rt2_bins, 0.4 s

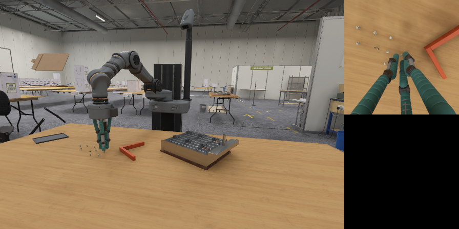R 663 -128 792, 0 1 -100, -86 51 1, 15. Base. Camera 1297 303 1086, -97 -18 -19, -19 98 2

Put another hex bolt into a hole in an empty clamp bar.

0 129 128 118 128 128 128 225 128 128 128
